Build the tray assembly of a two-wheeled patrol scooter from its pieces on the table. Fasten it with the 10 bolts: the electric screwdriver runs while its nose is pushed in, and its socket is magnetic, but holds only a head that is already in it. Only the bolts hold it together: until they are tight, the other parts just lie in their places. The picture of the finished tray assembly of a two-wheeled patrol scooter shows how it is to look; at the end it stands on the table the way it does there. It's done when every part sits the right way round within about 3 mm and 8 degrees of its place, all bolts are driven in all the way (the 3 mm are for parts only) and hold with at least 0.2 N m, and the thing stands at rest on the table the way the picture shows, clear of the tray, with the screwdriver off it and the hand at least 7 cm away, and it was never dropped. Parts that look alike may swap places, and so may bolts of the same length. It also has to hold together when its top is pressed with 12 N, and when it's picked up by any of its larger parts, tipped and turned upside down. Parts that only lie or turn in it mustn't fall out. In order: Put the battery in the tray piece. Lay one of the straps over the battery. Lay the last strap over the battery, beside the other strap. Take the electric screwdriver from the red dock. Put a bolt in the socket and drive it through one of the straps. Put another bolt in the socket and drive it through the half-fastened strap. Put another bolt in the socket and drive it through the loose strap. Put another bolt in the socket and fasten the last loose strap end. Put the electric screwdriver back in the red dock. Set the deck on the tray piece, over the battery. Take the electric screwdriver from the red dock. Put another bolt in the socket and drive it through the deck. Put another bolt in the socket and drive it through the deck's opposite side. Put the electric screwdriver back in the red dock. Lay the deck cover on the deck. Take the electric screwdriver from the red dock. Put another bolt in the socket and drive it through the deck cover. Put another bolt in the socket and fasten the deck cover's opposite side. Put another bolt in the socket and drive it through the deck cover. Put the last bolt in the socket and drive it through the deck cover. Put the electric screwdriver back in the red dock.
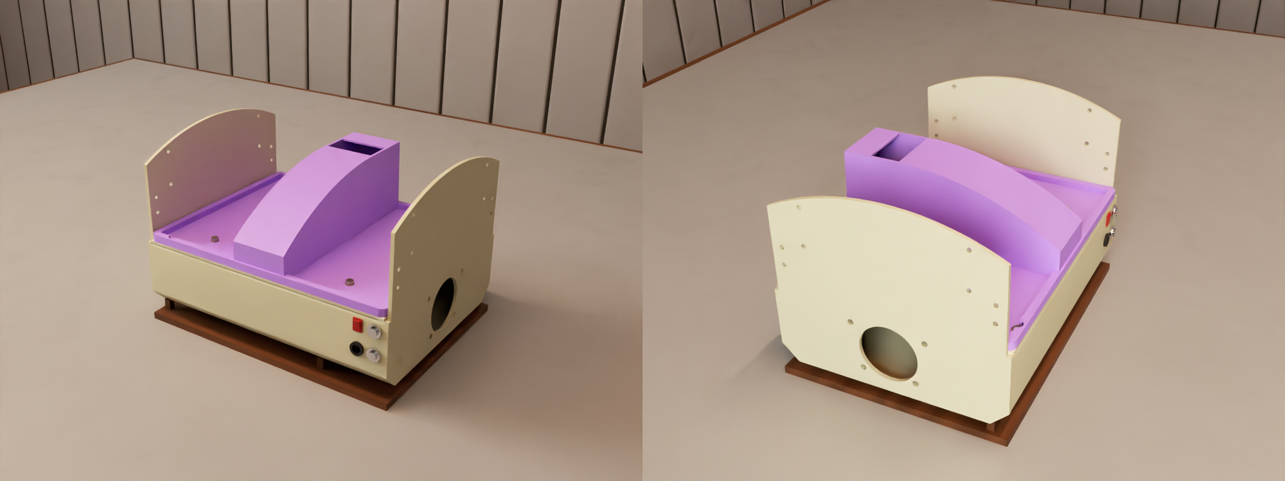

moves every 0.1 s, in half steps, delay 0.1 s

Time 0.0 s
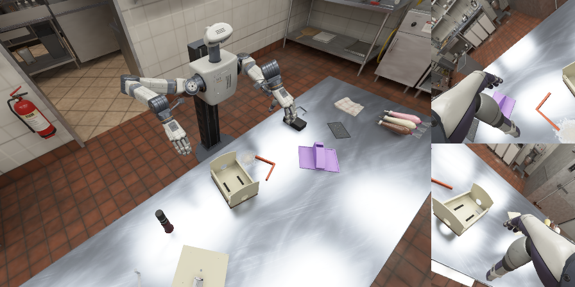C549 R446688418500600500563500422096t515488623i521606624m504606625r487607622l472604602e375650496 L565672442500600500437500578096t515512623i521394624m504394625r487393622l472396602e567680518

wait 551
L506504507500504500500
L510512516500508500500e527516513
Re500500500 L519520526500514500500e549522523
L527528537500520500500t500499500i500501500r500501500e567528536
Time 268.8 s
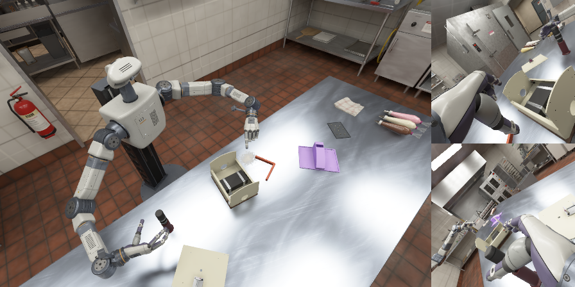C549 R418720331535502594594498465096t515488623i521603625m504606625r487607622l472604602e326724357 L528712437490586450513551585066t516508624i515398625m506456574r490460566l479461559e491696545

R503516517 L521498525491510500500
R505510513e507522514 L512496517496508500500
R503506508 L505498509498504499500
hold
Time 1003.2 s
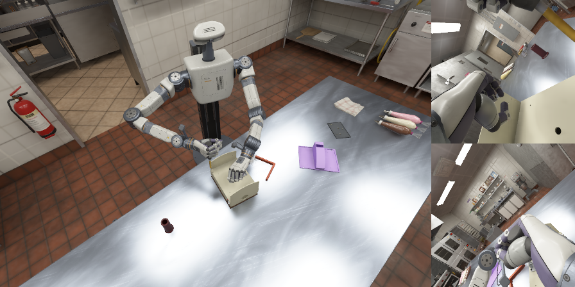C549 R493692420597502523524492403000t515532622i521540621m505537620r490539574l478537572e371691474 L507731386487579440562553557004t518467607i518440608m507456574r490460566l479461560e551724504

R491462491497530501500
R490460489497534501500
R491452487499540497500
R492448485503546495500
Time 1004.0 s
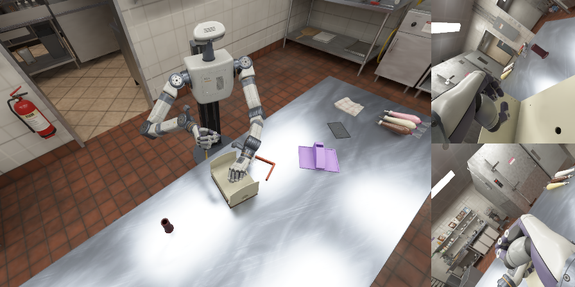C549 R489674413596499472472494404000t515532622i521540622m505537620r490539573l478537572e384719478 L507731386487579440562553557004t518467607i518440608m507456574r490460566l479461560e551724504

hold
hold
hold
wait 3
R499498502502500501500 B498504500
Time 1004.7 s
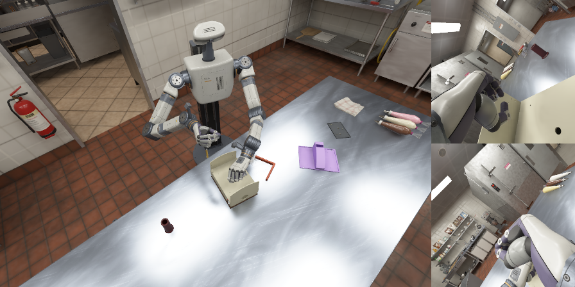C549 R489673412595498468468495405000t515531622i521539621m505537620r490539573l478537572e388721476 L507731386487579440562553557004t518467607i518440608m507456574r490460566l479461560e551724504

B495512500
B492524500
Ri495488492 B487535500
B483544500
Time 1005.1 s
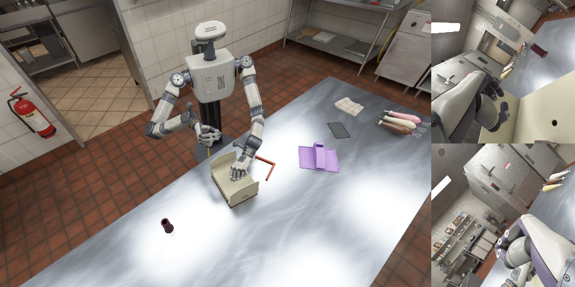C549 R494673417595498468468496405000t515531622i521539621m505537620r490539573l478537572e395721483 L513731391487579440563553557004t518467607i518440608m507456574r490460566l479461560e558723511

B481552500
L501498503 B479557500
B478559500
Ri495488492 B478560500
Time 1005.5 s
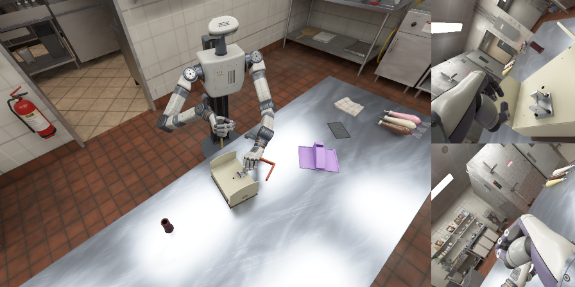C549 R511673431595498468468496405000t515531622i521539621m505537620r490539574l478537572e410721495 L530731405487579440562553557004t518467607i518440608m507456574r490460566l479461560e573724523

Rt504516495 B479559500
B480555500
B482549500
R498500499 B485541500
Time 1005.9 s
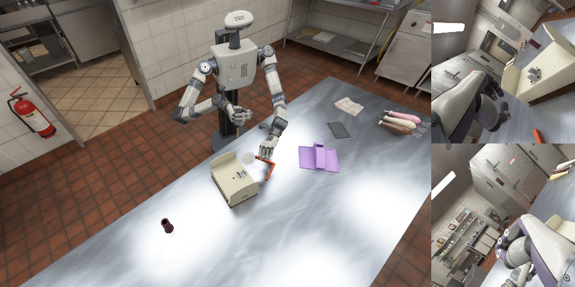C549 R533673448595498468468496405000t515531622i521539621m505536620r490539574l478537572e432721512 L552731422487579440562554557004t518467607i518440608m507456574r490460566l479461560e595724540

Ri495487492 B488532500
B492523500
B496511500
hold
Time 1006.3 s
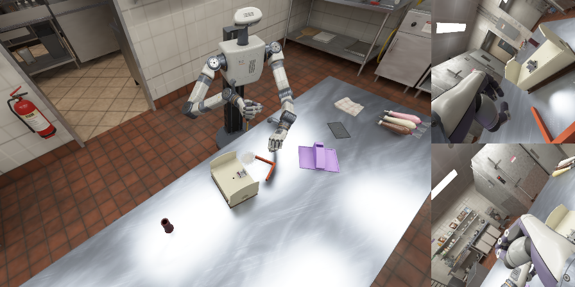C549 R547673459595498468468496405000t515531622i521539621m505536620r490539573l478537572e445721522 L565731433487579440562554557004t518467607i518440608m507456574r490460566l479461560e608724551

hold
hold
hold
hold
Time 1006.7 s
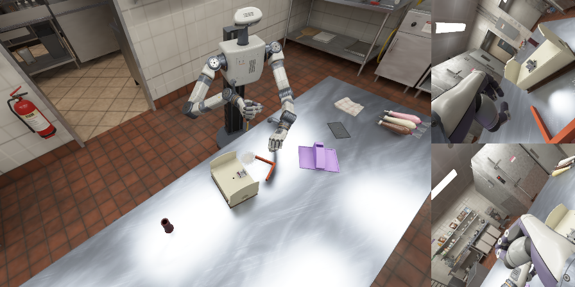C549 R545673458595498468468496405000t515531622i521539621m505536620r490539573l478537572e445721522 L564731432487579440563553557004t518467607i518440608m507456574r490460566l479461560e607724550

hold
hold
hold
hold
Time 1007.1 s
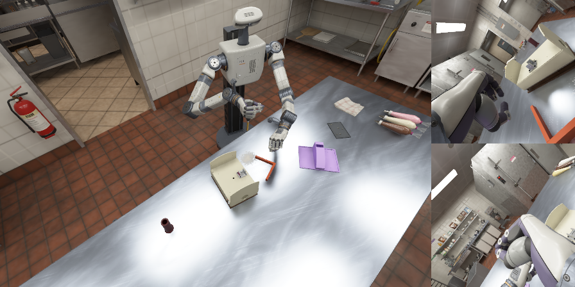C549 R546673458595498468468496405000t515531622i521539621m505536620r490539573l478537572e445721522 L564731432487579440562553557004t518467607i518440608m507456574r490460566l479461560e608724550

Ri494486491
hold
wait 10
L502500501
Rt504515495 L510502507
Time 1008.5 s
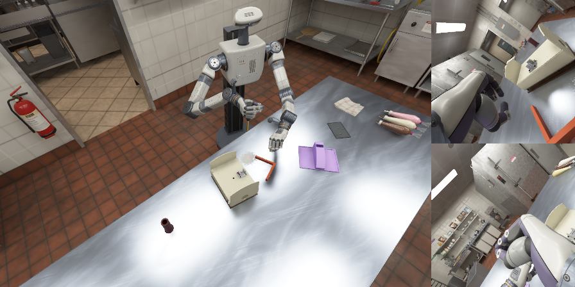C549 R546673458595498468468496405000t515531622i521539621m505536620r490539573l478537572e445721522 L564731432487579440562553557004t518467607i518440608m507456574r490460566l479461560e608724550

Ri494486490 L520504514503500499500
L534504521505500498500
L549506527507500499500
Rt504517495 L564508537510502498500
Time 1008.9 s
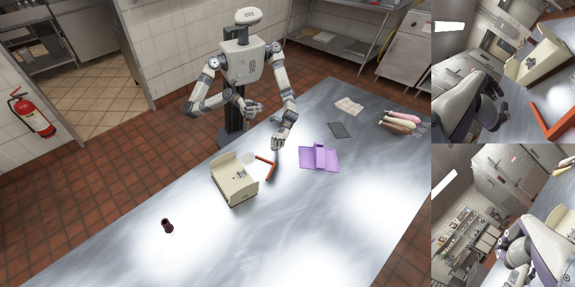C549 R546673458595498468468496405000t515530622i520538620m505536619r490539574l478537572e445721522 L570732436488581442563551558004t518467607i518440608m507456574r490460566l479461560e613726554

L578512546512502497500
L585516549512502497500e567506536
L587518550512500497500
L587518550514500498500
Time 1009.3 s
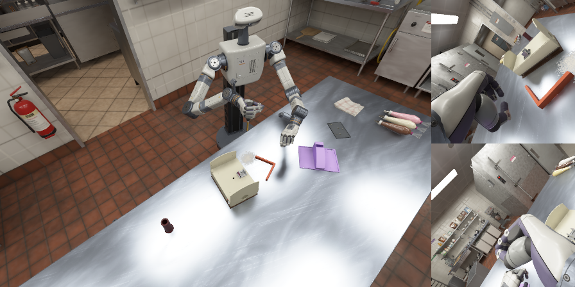C549 R546673458595498468468496405000t515530622i520538620m505536619r490539574l478537572e445721522 L584735444489585448564546561004t518467607i518440608m507456574r490460566l479461560e623727559

L587516550514502498500
L587514550512502497500
L589514551512502497500
L589514551514502498500
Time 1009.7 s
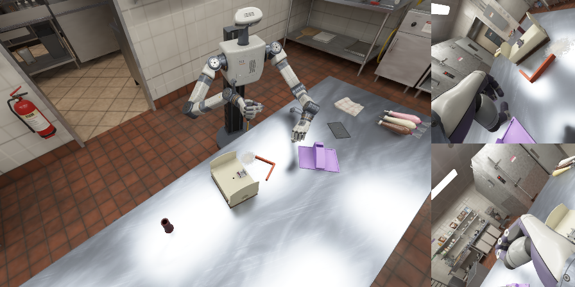C549 R546673458595498468468496405000t515530622i520538620m505536619r490539574l478537572e445721522 L606739457491590457566538565004t518467607i518440608m507456574r490460566l479461560e638727570

L589512551512500497500
L591512551512500497500
L591516551514502498500
L590516549514502498500
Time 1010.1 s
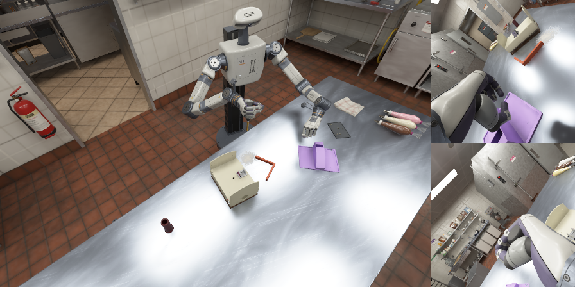C549 R546673458595498468468496405000t515530622i520538620m505536619r490539574l478537572e445721522 L623741467492593465567531568004t518467607i518440608m507456574r490460566l479461560e645726576

L589516546512500497500
L587514545512500497500
L585512544513502495500
L587508545513502495500
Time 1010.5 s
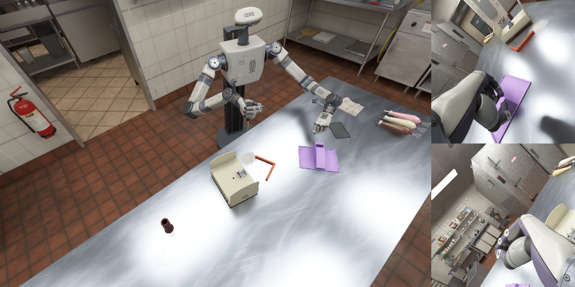C549 R546673458595498468468496405000t515530622i520538620m505536619r490539574l478537572e445721522 L645745479494597475568522570004t518467607i518440608m507456574r490460566l479461560e654721584

L589510546512500497500
L591512547512500497500
L592512550512502497500
L590514553514502498500
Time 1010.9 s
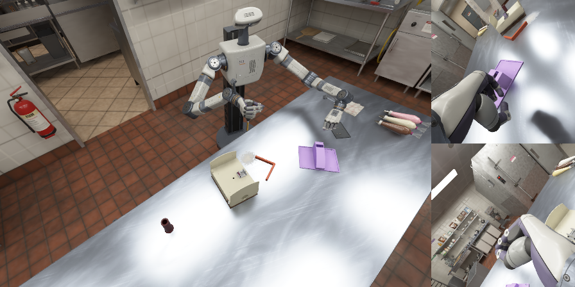C549 R546673458595498468468496405000t515530622i520538620m505536619r490539574l478537572e445721522 L662748488496599483569515571004t518467607i518440608m507456574r490460566l479461560e657718586

L585516553515500496500
L583518548513500495500
L580520542511502496500
L567524536510502498500
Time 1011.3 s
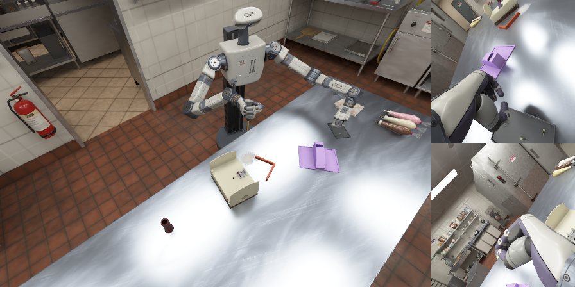C549 R546673458595498468468496405000t515530622i520538620m505536619r490539574l478537572e445721522 L681751500498600493569506572004t518467607i518440608m507456574r490460566l479461560e661712587

L554528532508500497500
L535528523506500496500
L522524515
L510520507503500499500
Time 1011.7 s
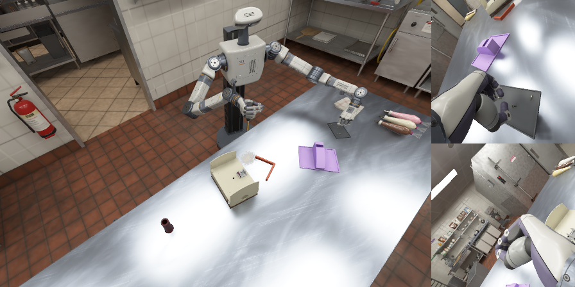C549 R546673458595498468468496405000t515530622i520538620m505536619r490539574l478537572e445721522 L693757507500600499570501571004t518467607i518440608m507456574r490460566l479461560e662707584

L504514502
hold
L498502499
hold
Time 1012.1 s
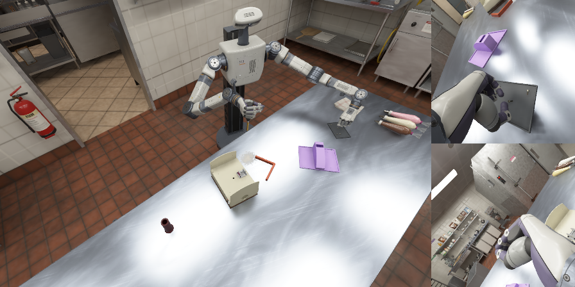C549 R546673458595498468468496405000t515530622i520538620m505536619r490539574l478537572e445721522 L695760508500600500570500571004t518467607i518440608m507456574r490460566l479461560e661707582

L500500500
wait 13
L500502500
L497508501
L495516502500502500500
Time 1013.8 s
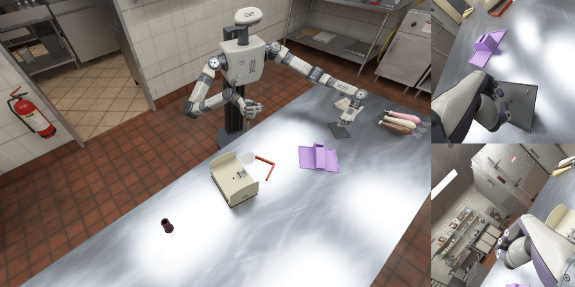C549 R546673458595498468468496405000t515530622i520538620m505536619r490539574l478537572e445721522 L695760508500600500570500571004t518467607i518440608m507456574r490460566l479461560e661707582

L495524502
L495526502500502500500
L495526502
L497520501
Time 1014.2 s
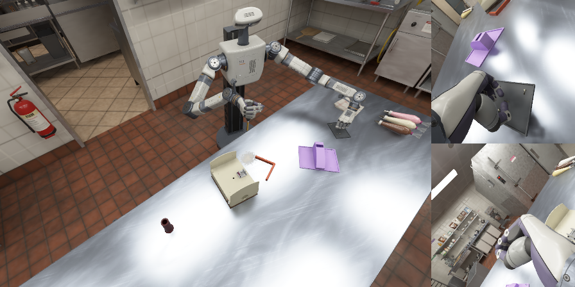C549 R546673458595498468468496405000t515530622i520538620m505536619r490539574l478537572e445721522 L693765508500600500571500570004t518467607i518440608m507456574r490460566l479461560e660709581

L500514500
L500510500
L500506500
hold
